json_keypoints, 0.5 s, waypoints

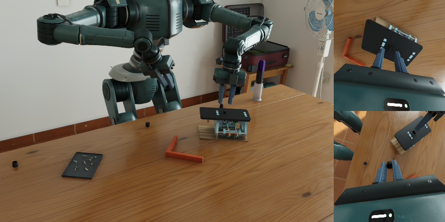R 368 -144 213, -1 54 -84, 85 45 27, 17. L 459 64 143, -1 -8 -100, 43 90 -7, 28. Base. Camera 1435 -905 688, -74 53 -40, 57 82 4
{"right": {"points": [369.4, -208.3, 313.6, 352.2, -151.8, 207.5, 383.4, -135.4, 217.5]}, "left": {"points": [459.4, 72.8, 262.6, 468.9, 85.6, 141.2, 448.3, 42.0, 144.7]}, "base": [0.0, 0.0, 0.000]}

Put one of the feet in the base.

{"right": {"points": [388.2, -180.7, 327.6, 377.4, -86.8, 253.1, 396.2, -82.5, 258.4]}, "left": {"points": [450.7, 113.5, 290.3, 444.7, 93.9, 169.6, 455.2, 49.6, 186.0]}, "base": [-0.1, 0.2, 0.000]}
